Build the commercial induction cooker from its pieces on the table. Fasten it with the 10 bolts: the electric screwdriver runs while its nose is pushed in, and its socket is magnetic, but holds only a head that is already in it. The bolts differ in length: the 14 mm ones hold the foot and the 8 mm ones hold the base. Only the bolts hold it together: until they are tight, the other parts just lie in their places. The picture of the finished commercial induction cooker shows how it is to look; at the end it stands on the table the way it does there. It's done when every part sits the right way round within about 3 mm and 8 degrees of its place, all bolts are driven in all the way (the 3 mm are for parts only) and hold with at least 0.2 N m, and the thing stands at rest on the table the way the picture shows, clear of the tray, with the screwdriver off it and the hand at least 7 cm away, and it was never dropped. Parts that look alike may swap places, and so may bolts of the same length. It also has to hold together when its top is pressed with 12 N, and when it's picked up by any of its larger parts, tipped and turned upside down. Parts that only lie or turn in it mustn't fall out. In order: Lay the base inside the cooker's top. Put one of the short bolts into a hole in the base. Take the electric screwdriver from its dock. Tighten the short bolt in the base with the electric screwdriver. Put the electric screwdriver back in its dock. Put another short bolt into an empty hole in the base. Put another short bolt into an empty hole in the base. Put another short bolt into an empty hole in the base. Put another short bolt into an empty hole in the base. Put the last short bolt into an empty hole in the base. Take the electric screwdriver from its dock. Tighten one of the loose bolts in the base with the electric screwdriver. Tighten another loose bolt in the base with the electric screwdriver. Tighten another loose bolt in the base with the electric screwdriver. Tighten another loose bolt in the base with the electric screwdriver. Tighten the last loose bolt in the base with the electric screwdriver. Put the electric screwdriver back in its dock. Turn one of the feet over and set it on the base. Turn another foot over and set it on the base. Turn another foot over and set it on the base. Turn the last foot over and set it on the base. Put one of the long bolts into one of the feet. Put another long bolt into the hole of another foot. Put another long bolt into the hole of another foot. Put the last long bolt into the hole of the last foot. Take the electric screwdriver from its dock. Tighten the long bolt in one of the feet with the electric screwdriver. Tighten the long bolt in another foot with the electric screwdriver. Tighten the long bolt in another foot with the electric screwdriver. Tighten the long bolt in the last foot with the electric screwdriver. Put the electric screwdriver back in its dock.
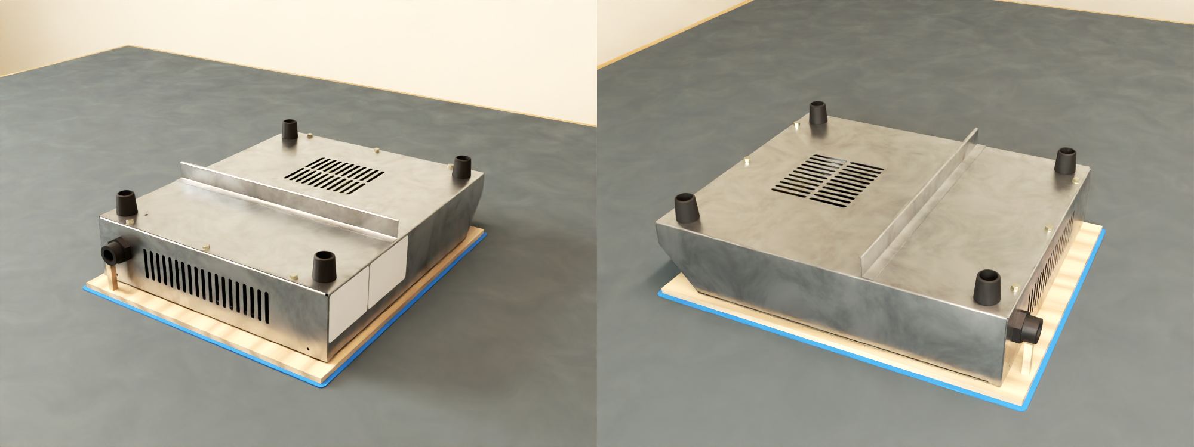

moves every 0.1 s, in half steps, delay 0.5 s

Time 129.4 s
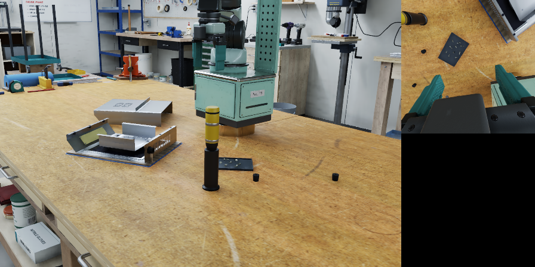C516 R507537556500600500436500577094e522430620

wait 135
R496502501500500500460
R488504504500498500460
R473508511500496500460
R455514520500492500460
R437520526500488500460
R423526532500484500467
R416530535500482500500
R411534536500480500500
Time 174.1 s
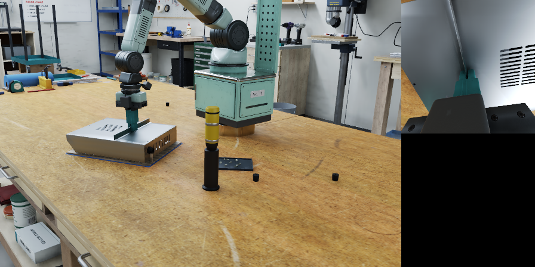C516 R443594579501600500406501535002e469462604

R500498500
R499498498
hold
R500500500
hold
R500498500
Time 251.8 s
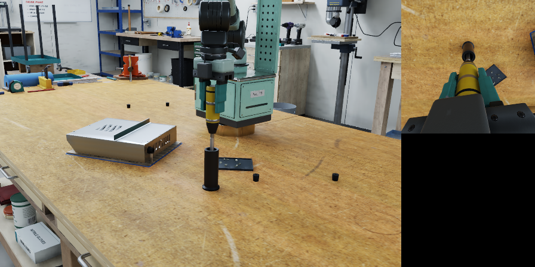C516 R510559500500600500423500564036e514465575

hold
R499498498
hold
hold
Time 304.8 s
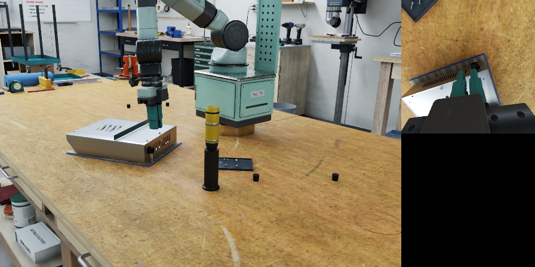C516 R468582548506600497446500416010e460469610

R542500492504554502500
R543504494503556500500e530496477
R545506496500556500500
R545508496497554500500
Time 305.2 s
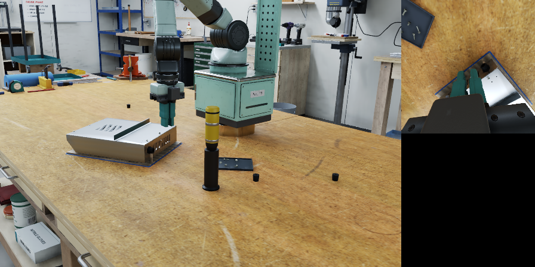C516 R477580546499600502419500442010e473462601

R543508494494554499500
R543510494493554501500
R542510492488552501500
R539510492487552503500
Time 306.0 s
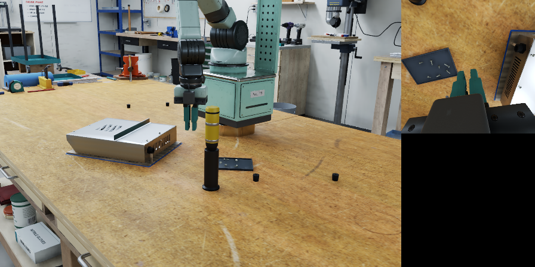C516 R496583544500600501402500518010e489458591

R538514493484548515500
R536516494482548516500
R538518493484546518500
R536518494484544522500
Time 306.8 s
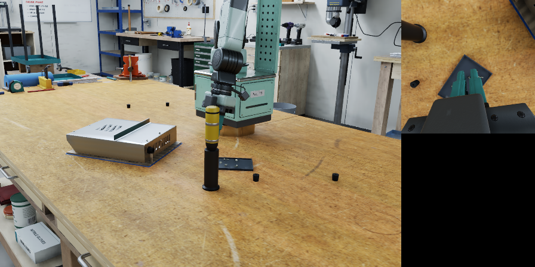C516 R512588541480597484438500579010e532456581

R538534493493540531500e602598517
R529536495495532526500
R525536496498522520500
R516532498499512511500
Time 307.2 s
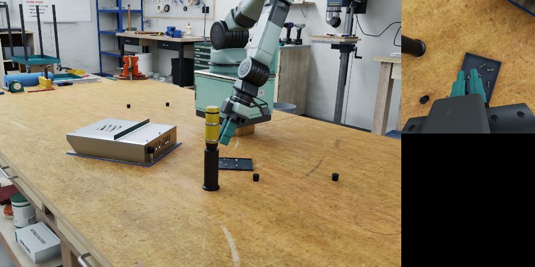C516 R519592540458590486467500594010e564467581

R507526499501506504500
R501516502
R500506500500500500500
hold
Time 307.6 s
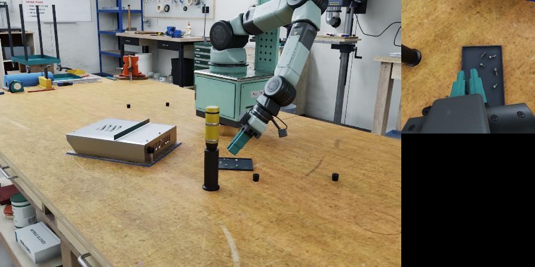C516 R526599538438579495492500600010e586486584

hold
hold
hold
hold
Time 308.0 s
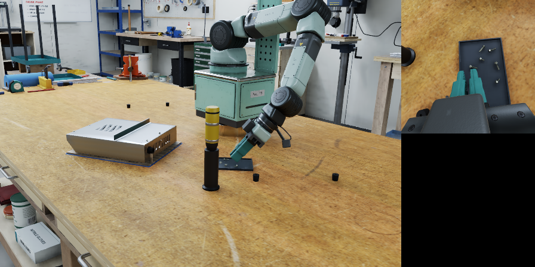C516 R527604538435576498497499600010e589495584

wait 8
R500506500
R501514502
R503518500
R502518499
R499514498
R500510500
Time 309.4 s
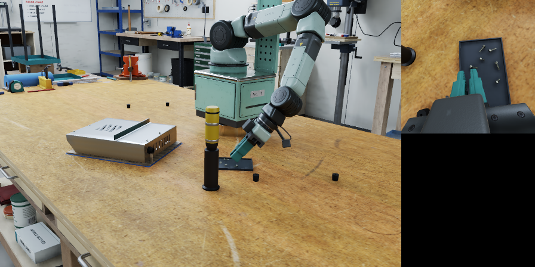C516 R527604538436576498496500600010e589494584

R500506500
hold
R500500500
R502500499500500500490
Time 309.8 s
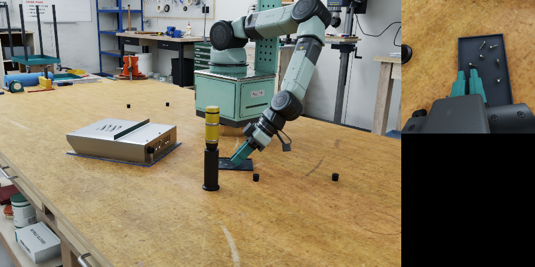C516 R528607538435576498497500600010e590498583

hold
R500500500
hold
hold
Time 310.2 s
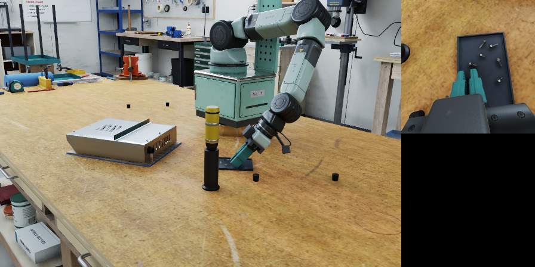C516 R528608538436576498497500600010e590499583

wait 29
R500496500
R500488500
R496472501
R488458504
R464448516501502494500
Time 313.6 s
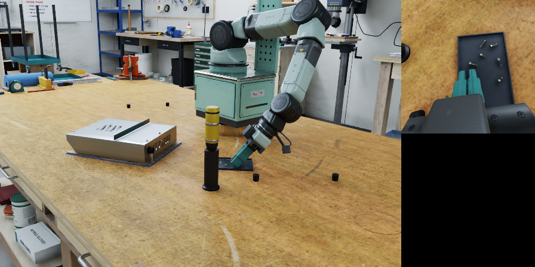C516 R528608538435576498497500600006e590499583

R437448526500506490500
R417452534500508487500
R411462536502508486500
R405468541502508486500
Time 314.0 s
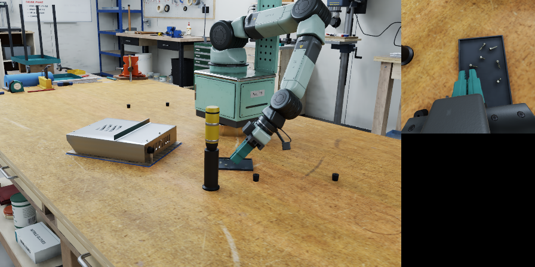C516 R527604538436576498496500600006e589496584

R409474543499508486500
R410476545499508486500
R408478544499508486500
R409482543499508486500
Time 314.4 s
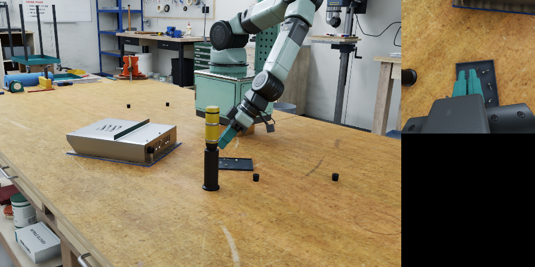C516 R514594544441581500500500600006e581483582

R409482543498510484500
R410484540499510483500
R408484541499508483500
R405486541498508484500
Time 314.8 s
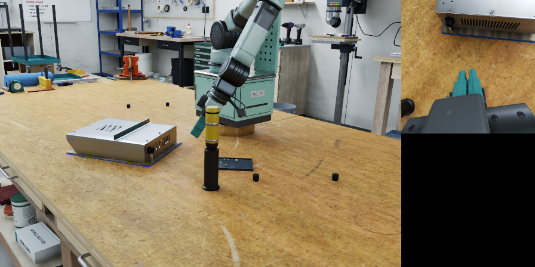C516 R495588553450587503506500600006e562470577

R407488540496508485500
R408490539499508486500
R407490540499508486500
R407492540496508485500e374490566
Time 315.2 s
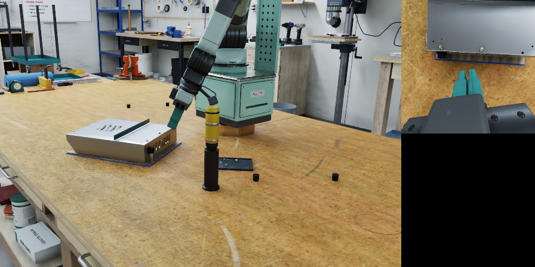C516 R476585562461592505513500599006e537460577

R411496539495508484500
R410498540496510485500
R408500539496510485500
R402500541496508485500
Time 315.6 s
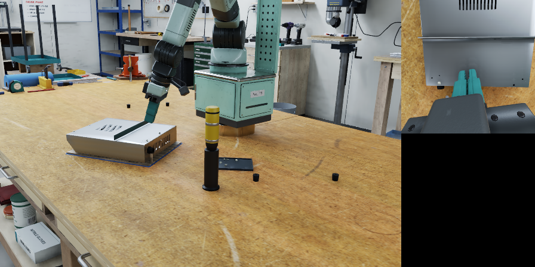C516 R456583570472596506518499598006e509454584

R402502544495508484500
R405504544496508485500
R406508545495508487500
R411514542495508487500
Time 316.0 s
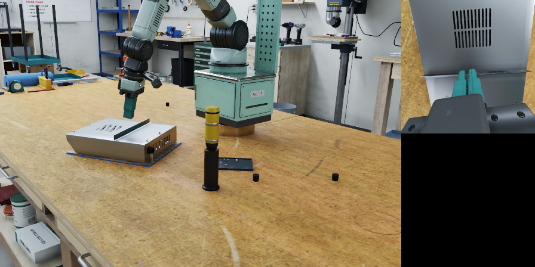C516 R438582578482598505524500597006e485454598

R415520541496508488500
R432526530497506490500
R446530522498504494500
R467528513498502497500
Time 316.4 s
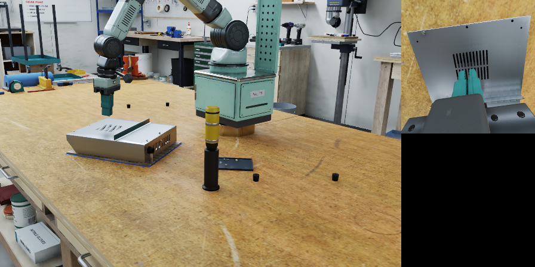C516 R418582587494600502529500596006e467459612

R485524507
R494516502
hold
hold
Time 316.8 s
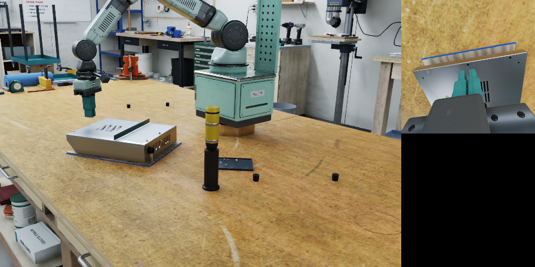C516 R401588595503600499534500594006e452473622

hold
hold
hold
hold
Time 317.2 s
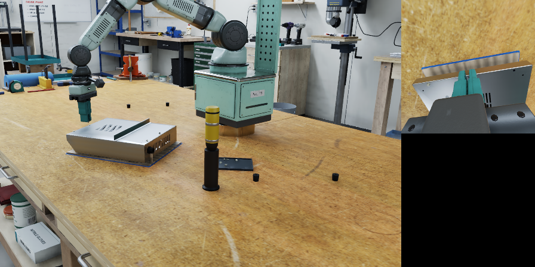C516 R398591595503600499535500594006e450477622

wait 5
R504502499
R509506498
R507508499
R504508502
R501506502
R500506500
hold
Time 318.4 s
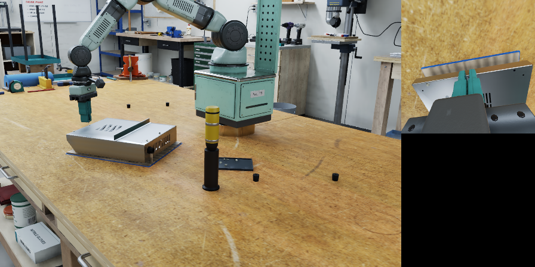C516 R399591595503600499535500594006e450476622

R498504501
R498504501
R500500500
hold
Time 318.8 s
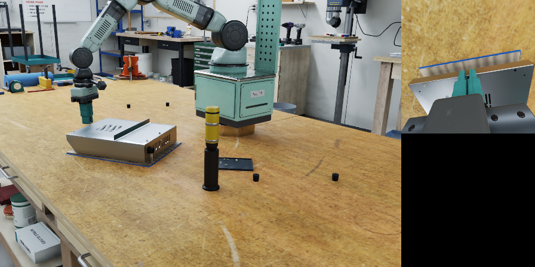C516 R400593595503600499535500594006e450477622

hold
hold
hold
hold
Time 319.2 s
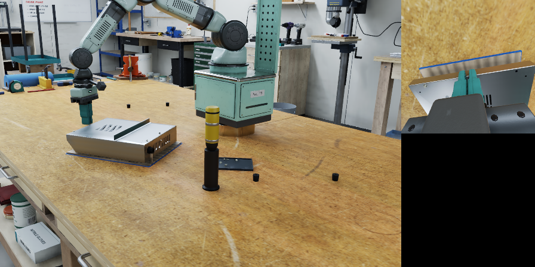C516 R400593595503600498535500594006e450477622

hold
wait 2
R498500501
R498498501
R500496500
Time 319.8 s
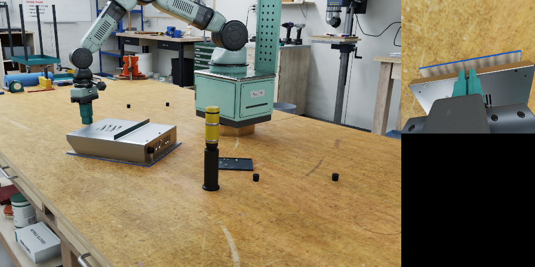C516 R400593595503600499535500594006e450477622

R502498499
R502502499
R500504497
R499504498
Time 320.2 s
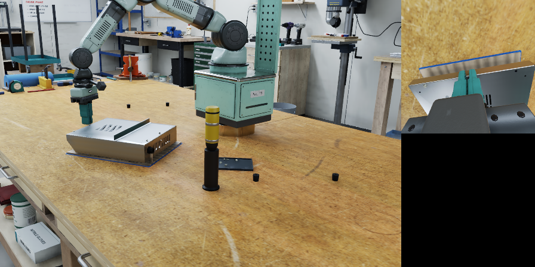C516 R400593595503600499535500594006e450477622

R497504500
R497504502
hold
R498502501
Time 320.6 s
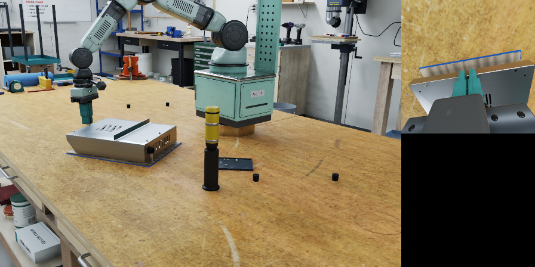C516 R400593595503600499535500594006e450477622

hold
R500502500
hold
R500504500
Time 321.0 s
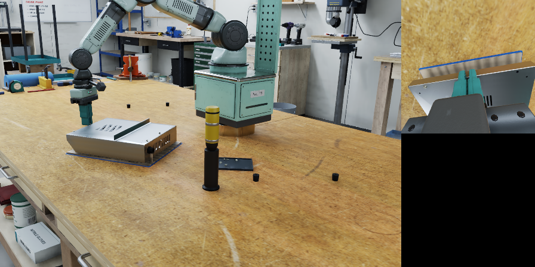C516 R399594595504600499535500594006e450478622

hold
R500500500
hold
hold
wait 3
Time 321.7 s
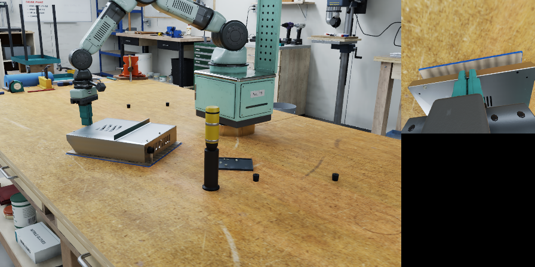C516 R399594595504600499535500594006e450478622

hold
hold
R500500500500500500514
R500500500500500500506
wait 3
R500496500
